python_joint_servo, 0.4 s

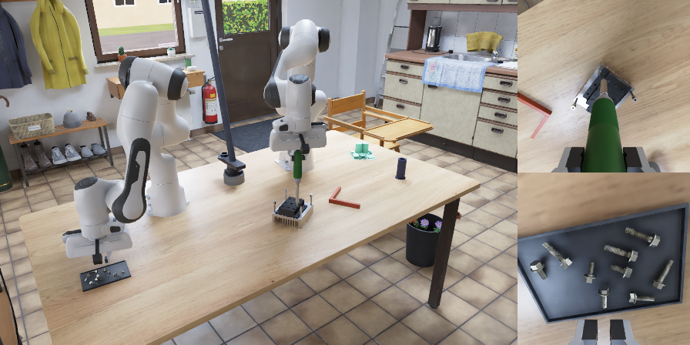R joints -1 27 -41 145 52 22 110, 329 -697 45, 0 -1 -100, -30 -95 1, 10. L joints 16 7 25 118 -3 56 18, 493 -11 287, 0 -1 -100, -42 -91 1, 30. Camera 1548 -870 845, -76 50 -41, 56 83 -3
right.servo_j([-0.013, 0.466, -0.717, 2.531, 0.900, 0.388, 1.914])
right.gripper.move(0.010)
left.servo_j([0.282, 0.121, 0.437, 2.052, -0.060, 0.977, 0.316])
left.gripper.move(0.030)

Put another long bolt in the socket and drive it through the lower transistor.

right.servo_j([-0.074, 0.516, -0.641, 2.503, 0.977, 0.366, 1.852])
left.servo_j([0.285, 0.146, 0.434, 2.071, -0.074, 0.938, 0.323])
left.gripper.move(0.000)
